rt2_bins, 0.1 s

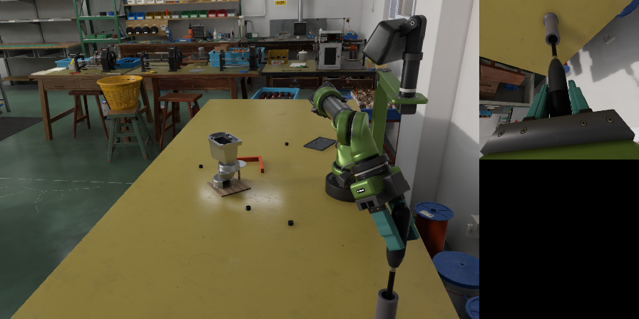R -11 630 237, -41 41 -82, -70 -71 0, 37. Camera 173 1244 648, 16 -91 -39, -99 -16 -4

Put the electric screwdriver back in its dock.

0 128 128 118 128 128 128 181
